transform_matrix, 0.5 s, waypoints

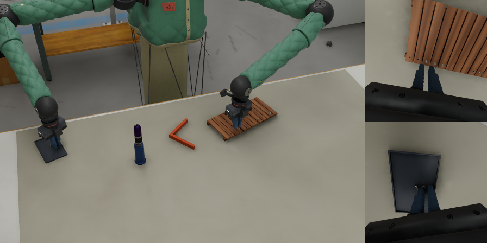R 580 -676 15, 0 0 -100, -55 83 0, 9. L 742 87 68, 0 1 -100, -30 95 1, 10. Base. Camera 1988 -552 1357, -70 22 -68, 29 96 1
right matrix: -0.835 -0.550 0.001 0.580 -0.550 0.835 -0.003 -0.676 0.001 -0.003 -1.000 0.015; gripper: 0.009
left matrix: -0.953 -0.303 -0.001 0.742 -0.303 0.953 0.006 0.087 -0.001 0.006 -1.000 0.068; gripper: 0.010
base: 0.000 0.000 0.000

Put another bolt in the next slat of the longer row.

right matrix: -0.834 -0.552 -0.002 0.581 -0.552 0.834 0.002 -0.675 0.000 0.003 -1.000 0.014; gripper: 0.000
left matrix: -0.955 -0.295 0.000 0.741 -0.295 0.955 0.007 0.087 -0.002 0.007 -1.000 0.069
